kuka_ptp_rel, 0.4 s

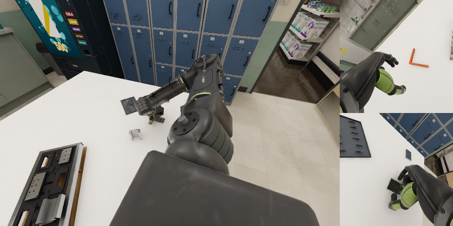R joints 51 88 -84 117 41 -84 132, 306 -518 5, 0 0 -100, 3 -100 0, 28, tips 16 17 106, 16 76 107, 6 44 74, -10 40 66, -21 39 59. L joints 74 71 -52 110 76 -80 26, 484 331 264, 0 0 -100, -99 17 0, 67, tips 15 -6 124, 24 -88 125, 7 -88 125, -10 -41 66, -21 -39 59. Torso joints 367. Base. Head -70 46. Camera 49 -76 577, 24 -65 -72, -94 -34 0

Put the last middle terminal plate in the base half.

R: PTP_REL {A1 -0.67, A2 -1.03, A3 -0.37, A4 -1.24, A5 -0.63, A6 0.73, A7 0.52}
R: GRIP(27.2)
L: PTP_REL {A1 0.01, A2 -0.05, A3 -0.01, A4 -0.04, A5 -0.02, A6 -0.02, A7 0.00}
L: GRIP(66.7)
